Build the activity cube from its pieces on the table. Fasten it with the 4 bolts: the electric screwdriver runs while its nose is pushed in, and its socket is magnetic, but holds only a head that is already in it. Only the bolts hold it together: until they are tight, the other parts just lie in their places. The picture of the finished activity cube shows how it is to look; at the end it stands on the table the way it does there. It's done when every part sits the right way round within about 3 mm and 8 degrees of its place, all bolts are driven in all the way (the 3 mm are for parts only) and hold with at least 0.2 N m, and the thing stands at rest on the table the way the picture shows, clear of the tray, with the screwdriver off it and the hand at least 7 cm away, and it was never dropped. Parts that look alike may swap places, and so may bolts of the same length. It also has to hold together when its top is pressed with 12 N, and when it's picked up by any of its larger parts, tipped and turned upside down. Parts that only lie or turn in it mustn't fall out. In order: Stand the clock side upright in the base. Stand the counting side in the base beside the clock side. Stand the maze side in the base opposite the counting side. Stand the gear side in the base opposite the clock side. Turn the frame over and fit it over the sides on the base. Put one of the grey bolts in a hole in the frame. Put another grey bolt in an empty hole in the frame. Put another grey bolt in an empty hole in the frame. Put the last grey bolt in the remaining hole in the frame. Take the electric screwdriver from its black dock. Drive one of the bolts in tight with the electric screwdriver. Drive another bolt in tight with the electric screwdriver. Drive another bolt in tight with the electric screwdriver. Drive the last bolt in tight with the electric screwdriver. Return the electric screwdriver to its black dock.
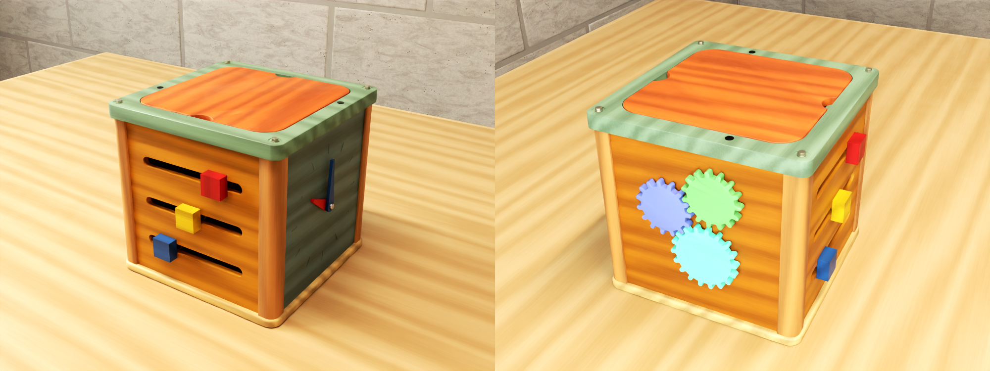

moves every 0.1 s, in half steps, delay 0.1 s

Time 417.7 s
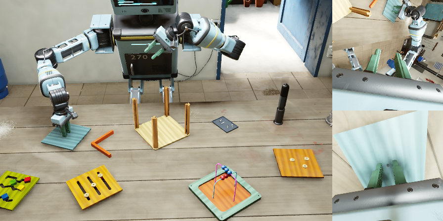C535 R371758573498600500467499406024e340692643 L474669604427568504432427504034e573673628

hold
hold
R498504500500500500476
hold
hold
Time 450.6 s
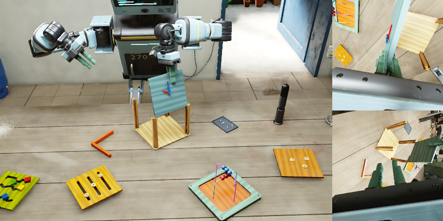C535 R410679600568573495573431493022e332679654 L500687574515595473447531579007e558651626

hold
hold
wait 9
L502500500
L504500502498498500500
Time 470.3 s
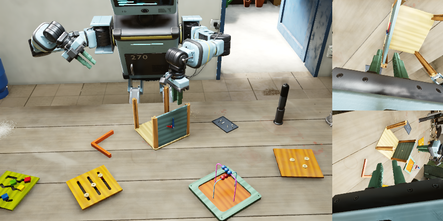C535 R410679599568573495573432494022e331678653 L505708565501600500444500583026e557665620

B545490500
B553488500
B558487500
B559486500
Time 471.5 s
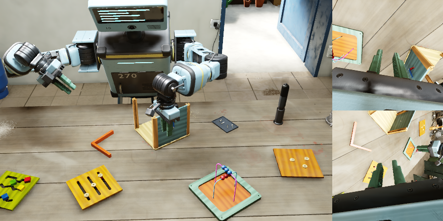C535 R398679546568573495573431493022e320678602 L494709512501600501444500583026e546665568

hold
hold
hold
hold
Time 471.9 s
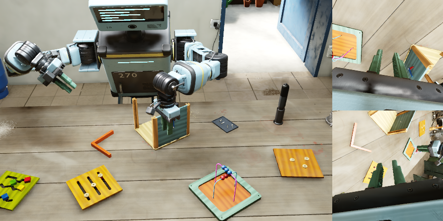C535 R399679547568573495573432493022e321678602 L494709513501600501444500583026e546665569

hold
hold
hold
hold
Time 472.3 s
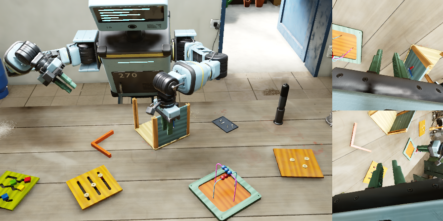C535 R399679547568573495573432493022e320678602 L494709513501600501444500583026e546665569

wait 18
R502506494502504502500 L498498502500504502500
R506514486506508504516 L496494506498510504508
R511528472514514508500 L496488510496522508500
R513542458520522514500 L494480512494530512500
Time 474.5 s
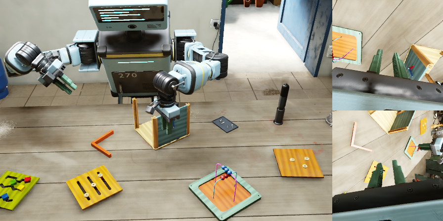C535 R399680546567574495573433490030e321679601 L494708514499600500447500585028e547665569

R519556446524528519500 L490476514494538516500
R523564441526534521500 L488474518492546518500
R522570436525538523500 L485472522488548518500
R520568436523538523500 L485472522486548518500e532500515
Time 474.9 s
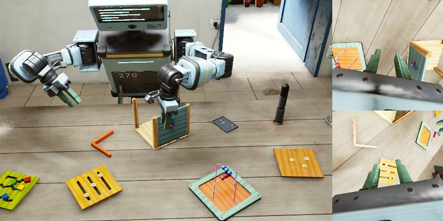C535 R403692535556583496576447464038e328679591 L492703517488599496474500596034e553666571

R522566436521540523500 L487474522484548516500
R524568437519542522500 L487472522482546516500
R525568437519542522500 L487474522482546516500
R523566437517542522500e565496452 L487472522482546516500
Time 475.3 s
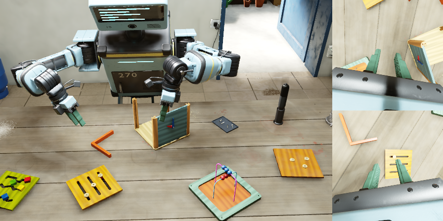C535 R408707521540592497568468434038e339679580 L489697522473596491509512599034e560667574

R523566437513542524500 L487470522478546515500
R524564435511544524500 L485470522476544513500
R524566435509544524500 L487472522476542513500
R524566435507544524500 L487470522474544513500
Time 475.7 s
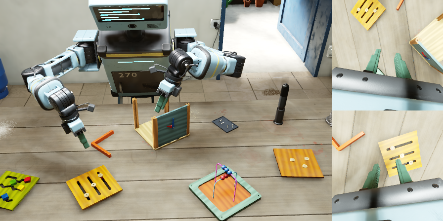C535 R413722507522597499547488412038e355679569 L486691527459590487539530587034e565670577

R521564438505542522500 L487470522472542513500e524508515
R519566442504538520500 L485468524470540513500
R515566456502530516500 L485468524468540511500
R511562470500520510500 L488468520466538511500
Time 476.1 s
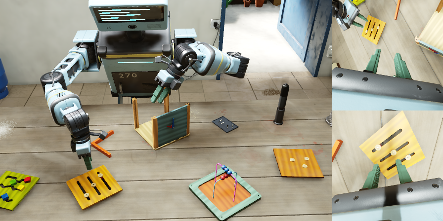C535 R417734495507600500521498402038e378683561 L483685531448584484558549565034e570672580

R504556484500512506500 L490474518468534509500
R500548494 L490478518472530507500
R498534498 L494482514480522506500
R498526500498500500500 L496488510488514504500
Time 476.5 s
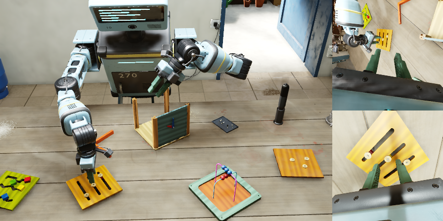C535 R419748490500600501508501400038e389688560 L480678536436574480568567530034e573675582

R500512500 L498494504494506504500
L500498502498502502500
R500500500
hold
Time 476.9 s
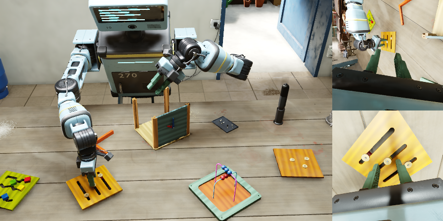C535 R419752490500600500508500400038e388690560 L480676537433571479568570521034e574676583

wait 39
R500502500
R498506500
R498512502
R498518500
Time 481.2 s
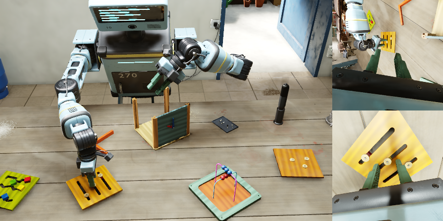C535 R419753490500600500508500400038e388690560 L480676537433571480568570521034e574676583

R500520500
R500522500
R500518500
R500514500
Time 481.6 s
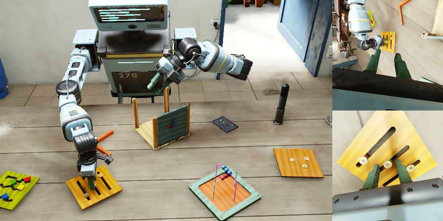C535 R419757490500600500508500400038e389692560 L480676537433571480568570521034e574676583

R500508500
R500506502
hold
hold
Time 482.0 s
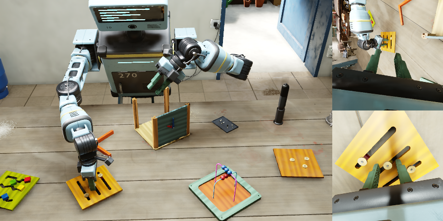C535 R419758490500600500508500400038e389693560 L480676537433571480568570521034e574676583

R500506502500500500462
hold
R500506500
hold
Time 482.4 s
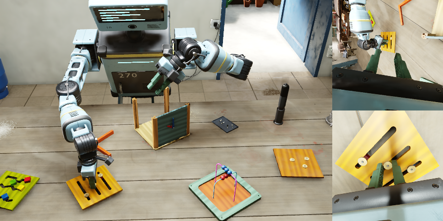C535 R419758490500600500508500400019e389693560 L480676537433571480568570521034e574676583

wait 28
R500502500
R500498500
R500484502
R502468504500502498500 L500500500
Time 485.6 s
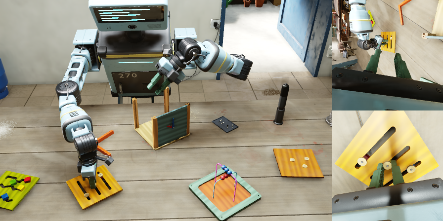C535 R419758490500600500508500400019e388693560 L480676537433571480568570521034e574676583

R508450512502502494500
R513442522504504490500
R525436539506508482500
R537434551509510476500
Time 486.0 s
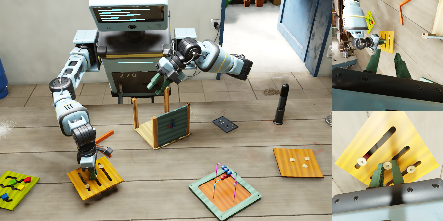C535 R421747494506600501505501400019e383689560 L480676537433571480568570521034e574676583

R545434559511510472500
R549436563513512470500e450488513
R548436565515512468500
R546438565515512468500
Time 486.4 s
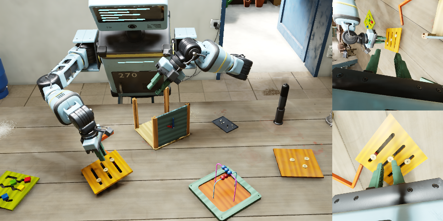C535 R431732507526596507497508400020e370685563 L480676537433571480568570521034e574676583

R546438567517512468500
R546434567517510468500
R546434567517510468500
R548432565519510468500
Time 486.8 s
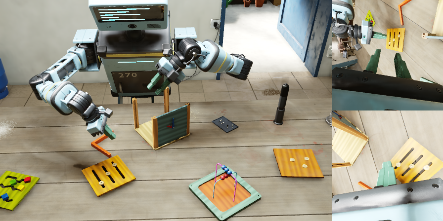C535 R441718521549586514492520402000e361686566 L480676537433571480568570521034e574676583

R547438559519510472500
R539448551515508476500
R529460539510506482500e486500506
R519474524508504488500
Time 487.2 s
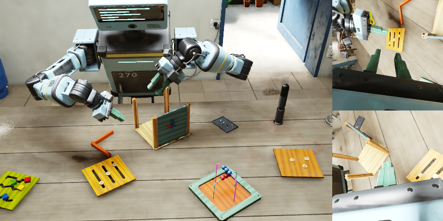C535 R450706533565573519491533406000e356687568 L480676537433571480568570521034e574676583

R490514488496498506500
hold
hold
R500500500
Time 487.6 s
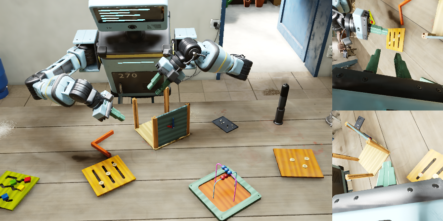C535 R449707532564574519491532406000e356687569 L480676537433571480568570521034e574676583

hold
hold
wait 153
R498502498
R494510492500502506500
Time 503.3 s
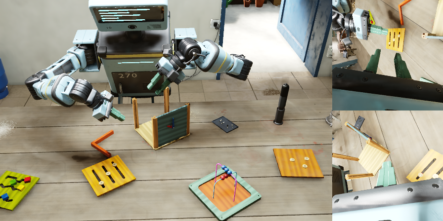C535 R449707532564575519491532406000e356687568 L480676537433571480568570521034e574676583

R488522482500504514538
R481536468497506524500 L498500500
R473550457497510534500
R465564449495514540500
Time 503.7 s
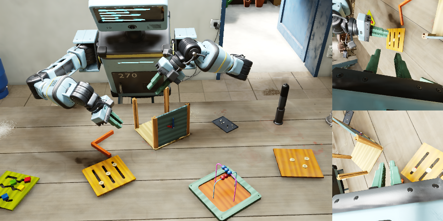C535 R446713527554583516483529406019e358685567 L480676537433571480568570521034e573676583

R461572443493514544500
R459574441493516548500
R461574441491516546500
R467570445491514542500
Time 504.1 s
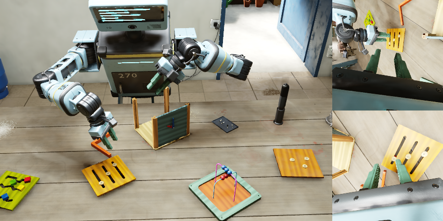C535 R437728515525597507465516408038e366682564 L480676537433571480568570521034e573676583

R471568453491512536500 L500498498
R479568467493510526500
R486564482496506516500
R494554492496502508500 L498500502
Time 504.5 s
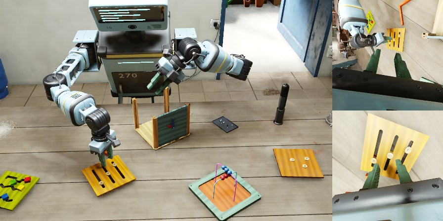C535 R432743506502600502455502411038e376684561 L480676537433571480568570521034e573676583

R500542498
R500530500
R500518500
hold
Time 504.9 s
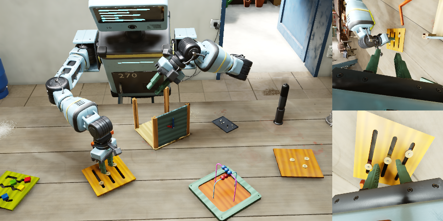C535 R431752505500600500455500411038e378688561 L480676537433571480568570521034e573676583

hold
L502500500
hold
hold
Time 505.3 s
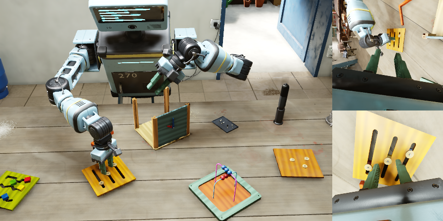C535 R431752505500600500455500411038e378689561 L480676537433571480568570521034e573676583

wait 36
R500504500500502500500
R500508500
R500512500
R500516500
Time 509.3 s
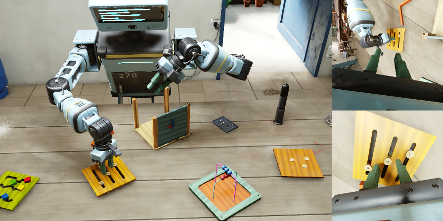C535 R431753506500600500454500411038e378689561 L480676537433571480568570521034e573676583

R502520500500500502500
R502518500
R500514502
R500510502
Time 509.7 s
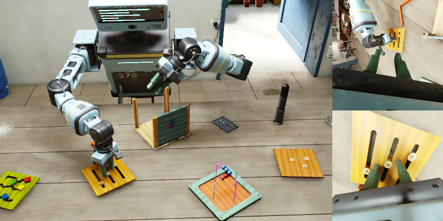C535 R431756505500600500454500411038e379691561 L480676537433571480568570521034e573676583

R500506500
R500504500
hold
hold
R500502500500500500462
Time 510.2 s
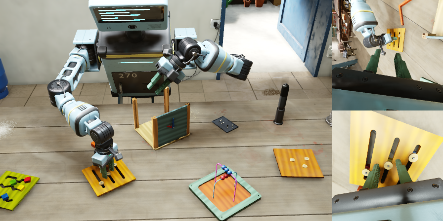C535 R431758506500600500454500411038e379692561 L480676537433571480568570521034e573676583

hold
hold
hold
hold
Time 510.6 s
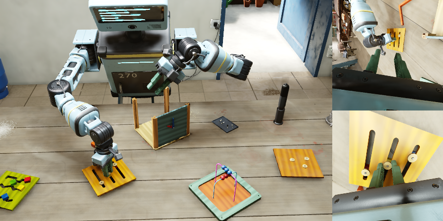C535 R431758506500600500454500411019e379692561 L480676537433571480568570521034e573676583

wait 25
R500500500
R500498500
R500488500
R500478500
R500472500
R500472500
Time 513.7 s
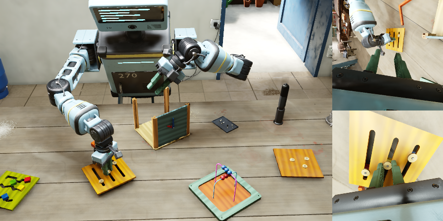C535 R431755506499600500454500411019e379691561 L480676537433571480568570521034e573676583

R500476500
R500484500
R500492500
hold
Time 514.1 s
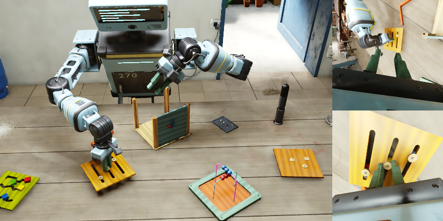C535 R431751506499600500454500411019e378688561 L480676537433571480568570521034e573676583

hold
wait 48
R500496500
R500492500
R500482500
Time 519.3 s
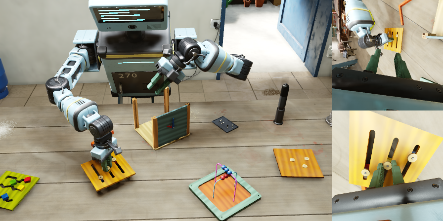C535 R431750506500600500454500411019e378688561 L480676537433571480568570521034e573676583

R502470502500502498500
R506456508502502494500
R512442518504504488500
R519432530509508478500
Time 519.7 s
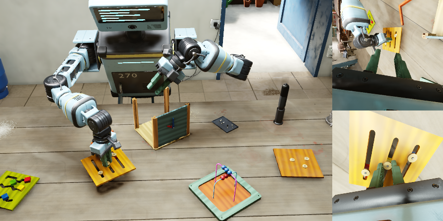C535 R432743507503600501453502412019e377686561 L480676537433571480568570521034e573676583

R529428541513512468500
R537424551515514462500
R541420557517514458500
R541418561521516454500
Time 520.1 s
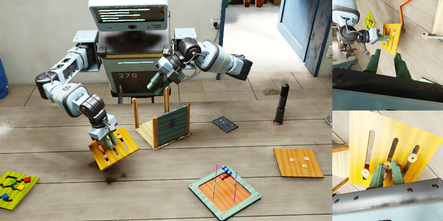C535 R438729515523597507448519417019e369683563 L480676537433571480568570521034e573676583

R543418563523516455500e456506519
R541424559521514458500
R537432553519510462500
R529448543517508470500
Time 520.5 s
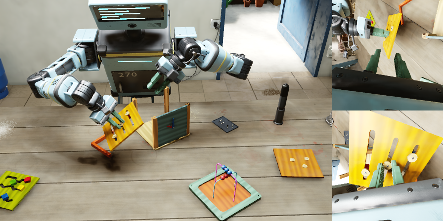C535 R448709530557580517451550429019e359684567 L480676537433571480568570521034e574675583

R519462528512506480500
R512478516508504488500
R506490506
hold
